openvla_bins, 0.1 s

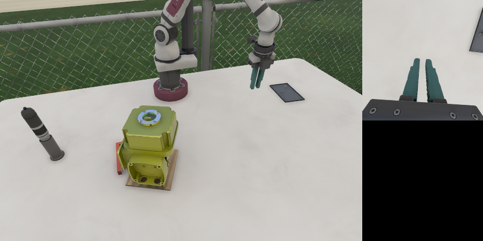R 295 -140 808, 8 68 73, 98 -20 8, 12. Camera 561, -4 -76 -65

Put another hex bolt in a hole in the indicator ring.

142 126 139 127 135 138 38
